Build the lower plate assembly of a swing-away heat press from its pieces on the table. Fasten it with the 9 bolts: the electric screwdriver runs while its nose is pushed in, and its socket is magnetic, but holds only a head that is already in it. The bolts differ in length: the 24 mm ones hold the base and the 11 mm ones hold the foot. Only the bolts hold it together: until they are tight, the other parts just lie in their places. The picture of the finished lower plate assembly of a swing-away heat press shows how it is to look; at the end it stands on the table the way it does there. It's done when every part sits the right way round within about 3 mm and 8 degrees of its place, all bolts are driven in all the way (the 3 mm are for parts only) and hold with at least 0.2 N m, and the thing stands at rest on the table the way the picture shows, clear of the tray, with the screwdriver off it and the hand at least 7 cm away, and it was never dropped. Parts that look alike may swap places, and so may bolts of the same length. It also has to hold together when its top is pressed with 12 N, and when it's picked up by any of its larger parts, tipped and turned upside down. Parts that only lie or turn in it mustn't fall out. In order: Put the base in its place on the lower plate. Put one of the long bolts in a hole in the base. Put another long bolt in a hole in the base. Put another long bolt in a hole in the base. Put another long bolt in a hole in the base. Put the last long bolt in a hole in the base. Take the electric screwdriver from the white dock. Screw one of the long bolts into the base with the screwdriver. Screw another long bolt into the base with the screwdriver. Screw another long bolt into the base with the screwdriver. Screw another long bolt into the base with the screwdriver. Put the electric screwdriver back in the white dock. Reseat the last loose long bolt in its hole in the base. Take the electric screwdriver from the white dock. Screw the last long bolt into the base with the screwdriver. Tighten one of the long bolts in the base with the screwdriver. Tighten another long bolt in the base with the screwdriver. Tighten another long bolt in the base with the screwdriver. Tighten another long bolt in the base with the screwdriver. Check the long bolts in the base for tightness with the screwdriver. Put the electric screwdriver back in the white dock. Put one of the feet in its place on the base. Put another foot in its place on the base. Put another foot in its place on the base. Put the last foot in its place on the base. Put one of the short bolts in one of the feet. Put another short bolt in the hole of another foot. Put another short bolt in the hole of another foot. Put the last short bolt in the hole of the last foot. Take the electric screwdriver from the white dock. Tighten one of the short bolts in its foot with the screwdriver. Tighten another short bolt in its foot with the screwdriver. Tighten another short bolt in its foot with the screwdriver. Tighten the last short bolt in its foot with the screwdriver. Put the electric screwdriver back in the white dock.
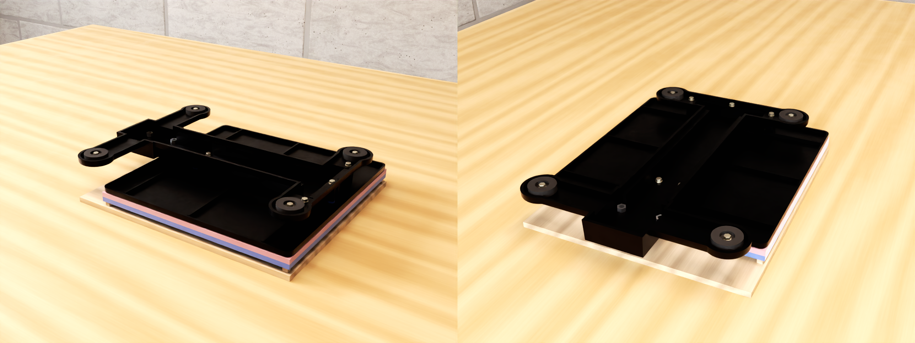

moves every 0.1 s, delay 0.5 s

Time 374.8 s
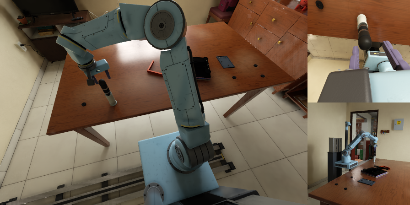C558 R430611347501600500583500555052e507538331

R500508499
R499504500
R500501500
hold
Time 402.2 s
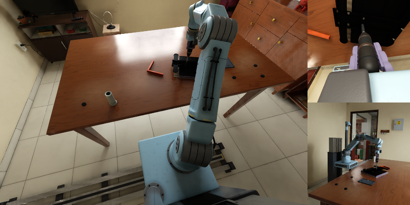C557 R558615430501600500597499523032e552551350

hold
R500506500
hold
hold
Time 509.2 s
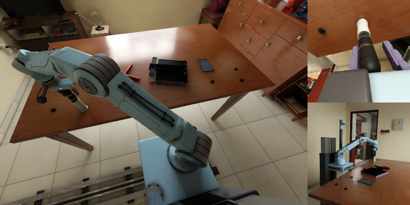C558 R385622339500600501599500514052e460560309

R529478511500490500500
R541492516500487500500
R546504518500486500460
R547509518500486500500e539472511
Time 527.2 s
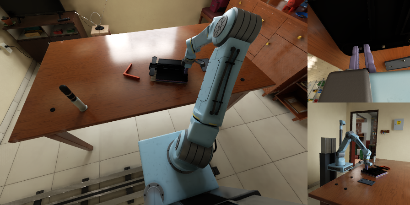C558 R556645405500600498514502599012e560544341

hold
hold
hold
hold
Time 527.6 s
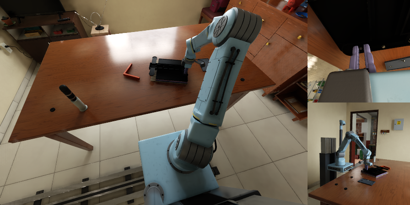C558 R556645405500600498514502599012e560544341

R500501500
hold
hold
hold
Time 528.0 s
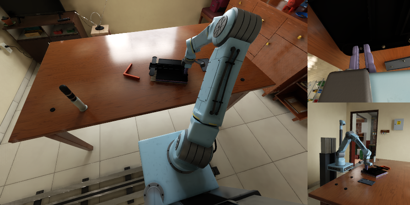C558 R556645405500600498514502599012e560544341

hold
hold
hold
hold
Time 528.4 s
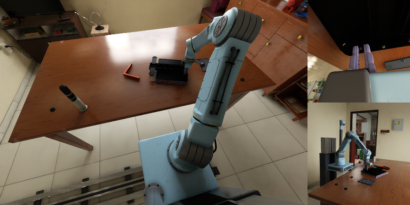C558 R556645404500600498514502599012e560544341

hold
hold
hold
hold
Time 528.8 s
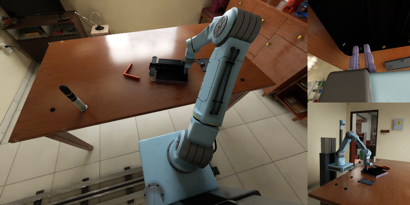C558 R556646404500600498514502599012e560544341

hold
hold
hold
hold
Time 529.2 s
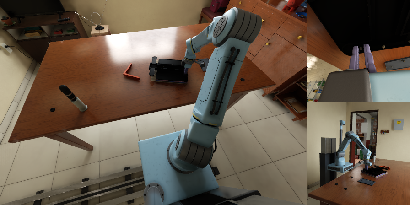C558 R556646404500600498514502599012e560544341

hold
hold
hold
hold
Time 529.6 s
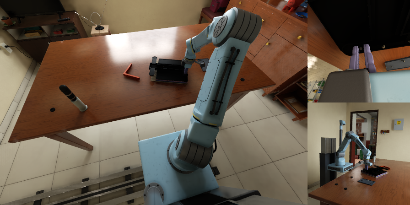C558 R556646404500600498514502599012e560544341

hold
hold
hold
hold
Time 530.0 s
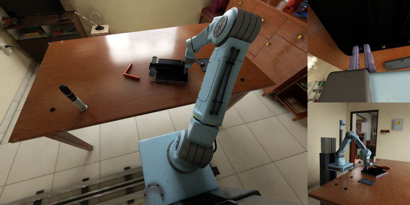C558 R556646404500600498514502599012e560544341

hold
hold
hold
hold
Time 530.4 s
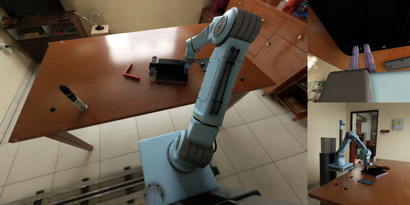C558 R556646404500600498514502599012e560544341

hold
hold
hold
hold
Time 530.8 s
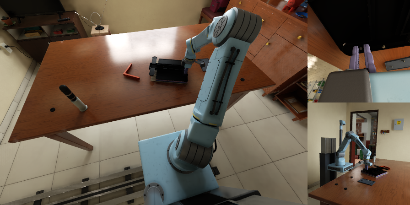C558 R556646404500600498514502599012e560544341

hold
hold
hold
hold
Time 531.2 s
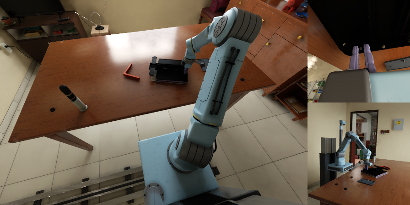C558 R556645405500600498514502599012e560544341

hold
hold
hold
hold
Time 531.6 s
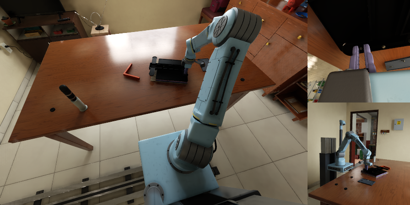C558 R556646404500600498514502599012e560544341

hold
hold
hold
hold
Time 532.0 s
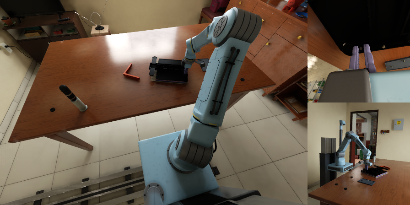C558 R556645404500600498514502599012e560544341

hold
hold
hold
hold
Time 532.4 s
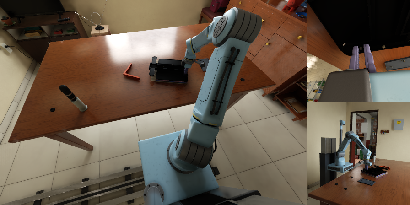C558 R556645404500600498514502599012e560544341

hold
hold
hold
hold
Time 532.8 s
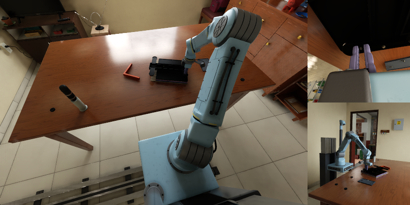C558 R556645404500600498514502599012e560544341

hold
hold
hold
hold
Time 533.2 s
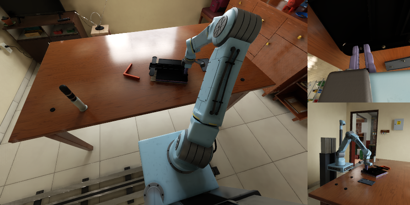C558 R556645404500600498514502599012e560544341

hold
hold
hold
hold
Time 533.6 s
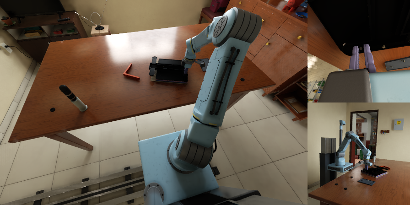C558 R556645404500600498514502599012e560544341

hold
hold
hold
hold
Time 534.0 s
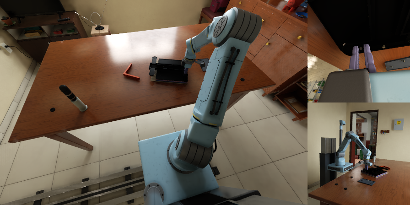C558 R556645404500600498514502599012e560544341

hold
hold
hold
hold
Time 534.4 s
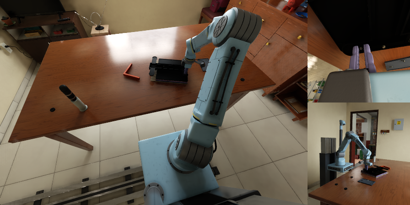C558 R556645404500600498514502599012e560544341

hold
hold
hold
hold
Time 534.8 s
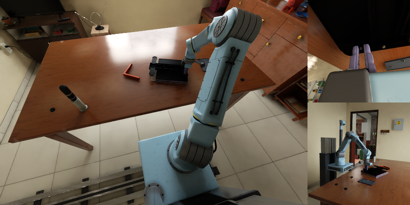C558 R556645404500600498514502599012e560544341

hold
hold
hold
hold
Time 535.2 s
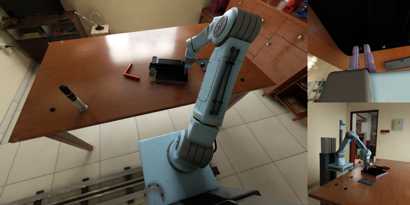C558 R556645404500600498514502599012e560544341

hold
hold
hold
hold
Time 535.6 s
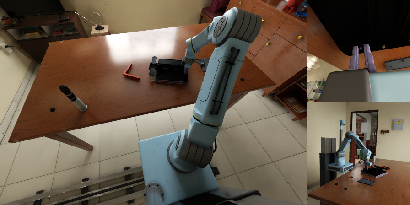C558 R556645405500600498514502599012e560544341

hold
hold
hold
R500502501
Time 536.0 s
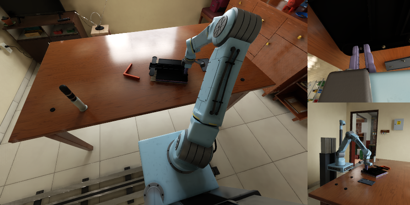C558 R556645404500600498514502599012e560544341

R500502502
hold
hold
hold
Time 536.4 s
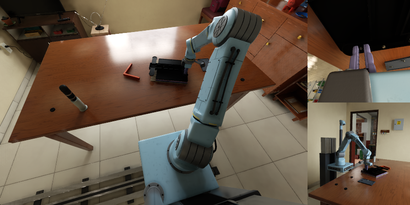C558 R556645404500600498514502599012e560544341

hold
hold
hold
hold
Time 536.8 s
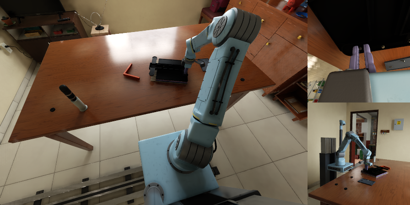C557 R556646405500600498514502599012e560544341

hold
hold
hold
hold
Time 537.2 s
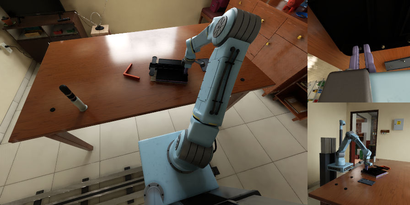C557 R556646405500600498514502599011e560544341

hold
hold
hold
hold
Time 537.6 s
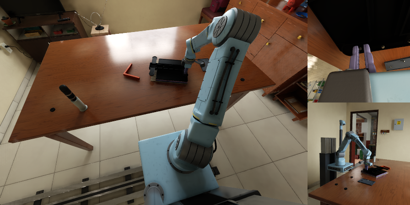C557 R556646405500600498514502599011e560544341

hold
hold
hold
hold
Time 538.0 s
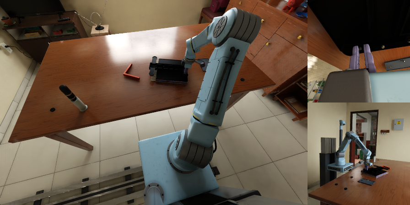C557 R556646405500600498514502599011e560544341

R500501500500500500494
R500501500500500500494
R500501500500500500495
hold
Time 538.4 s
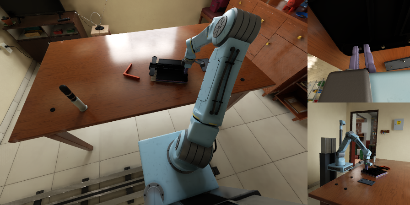C557 R556646405500600498514502599011e560544341

hold
hold
hold
hold
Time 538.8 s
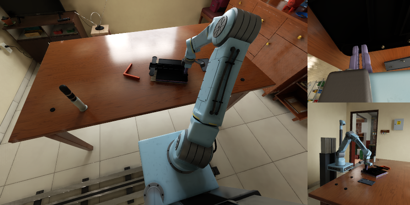C558 R556646405500600498514502599006e560544341

hold
hold
hold
hold
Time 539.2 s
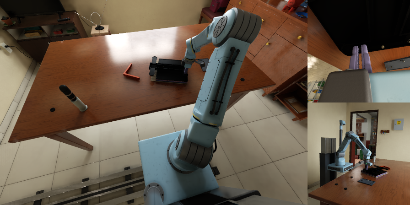C558 R556646405500600498514502599006e560544341

hold
hold
hold
hold
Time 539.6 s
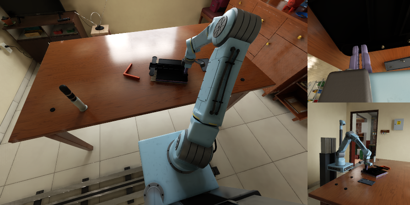C558 R556646405500600498514502599006e560544341

hold
hold
hold
hold
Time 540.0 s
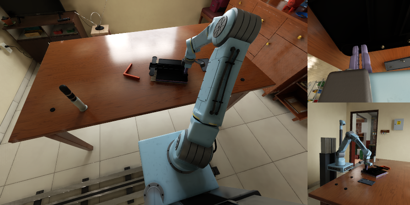C558 R556646405500600498514502599006e560544341

hold
hold
hold
hold
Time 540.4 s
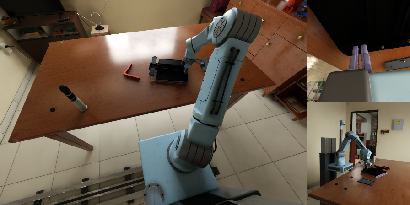C558 R556646405500600498514502599006e560544341

hold
hold
hold
hold
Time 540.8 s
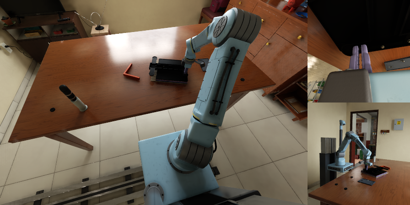C558 R556646405500600498514502599006e560544341

hold
hold
hold
hold
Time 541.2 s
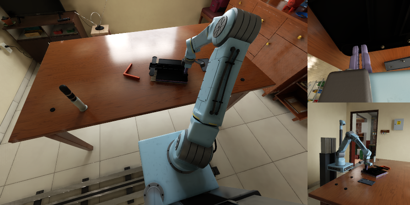C558 R556646405500600498514502599006e560544341

hold
hold
hold
hold
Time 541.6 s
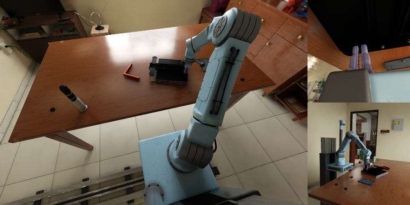C558 R556646405500600498514502599006e560544341

hold
hold
hold
hold
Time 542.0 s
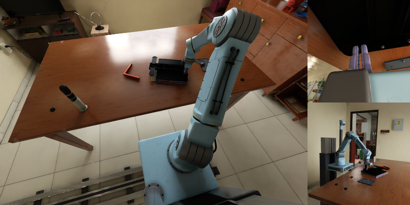C558 R556646405500600498514502599006e560544341

hold
hold
hold
hold
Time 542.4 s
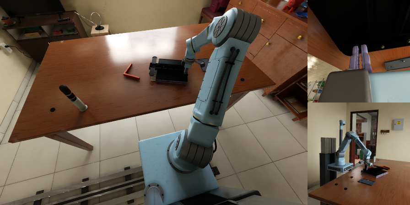C558 R556646405500600498514502599006e560544341

hold
hold
hold
hold
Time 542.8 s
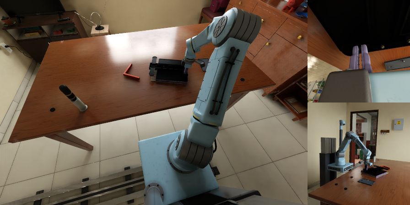C558 R556646405500600498514502599006e560544341

hold
hold
hold
hold
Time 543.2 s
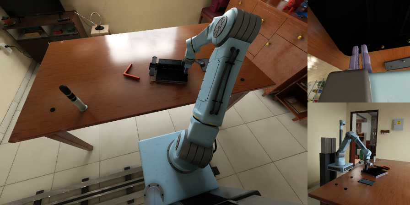C558 R556646405500600498514502599006e560544341

hold
hold
hold
hold
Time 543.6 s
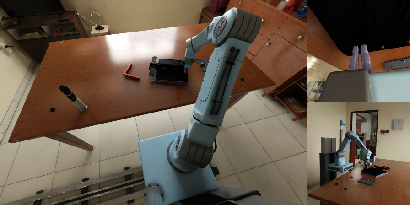C558 R556646405500600498514502599006e560544341

hold
hold
hold
hold
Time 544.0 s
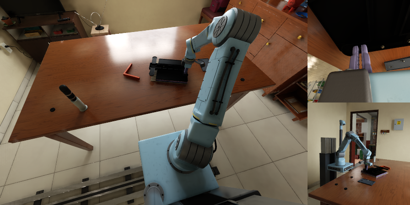C558 R556646405500600498514502599006e560544341

hold
hold
hold
hold
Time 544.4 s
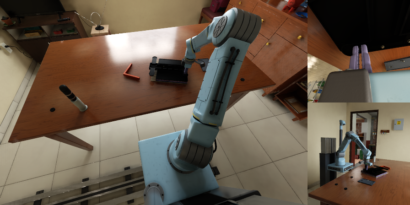C558 R556646405500600498514502599006e560544341

hold
hold
hold
hold
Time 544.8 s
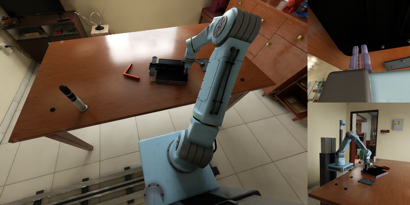C558 R556646405500600498514502599006e560544341

hold
hold
hold
hold
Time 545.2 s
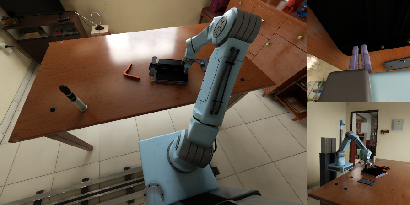C558 R556646405500600498514502599006e560544341

hold
hold
hold
hold
